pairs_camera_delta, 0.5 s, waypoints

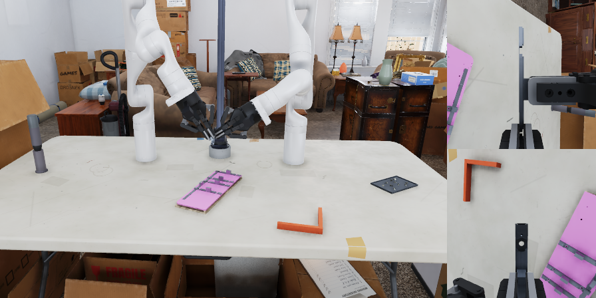R -49 -54 1165, 52 81 27, -85 47 21, 7. L -12 -54 1209, -85 52 8, -52 -81 -26, 3. Camera 585, 0 -94 -33

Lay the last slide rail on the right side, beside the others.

R: position x=+0 y=+0 z=+0 rotation rx=-0.1 ry=+0.1 rz=+0.0 grip=-6 | L: position x=+0 y=+0 z=+0 grip=+16
